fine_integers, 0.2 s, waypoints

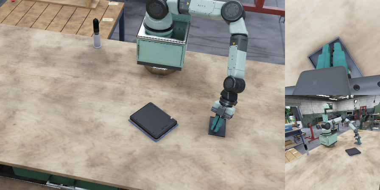R 437 327 28, 46 -21 -86, -40 -92 1, 8. Camera 1547 169 1249, -71 -12 -69, -20 98 3
43697,32661,2793,28673,-5928,7759,835

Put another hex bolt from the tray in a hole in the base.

43593,32074,4517,30117,-6398,3521,608
